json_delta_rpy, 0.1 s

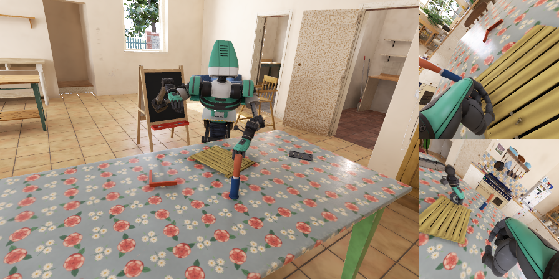R 552 -241 1009, 21 15 -97, 79 55 25, 1, tips 18 35 106, 18 59 108, 6 44 74, -10 40 66, -21 39 59. L 698 129 791, 4 6 -100, -78 63 0, 0, tips 18 -40 106, 19 -53 107, 7 -45 63, -11 -43 56, -22 -42 50. Base. Camera 1931 0 1424, -92 -3 -38, -6 100 6

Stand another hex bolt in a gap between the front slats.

{"left": {"position": {"x": -1.1, "y": -2.0, "z": -3.7}}}
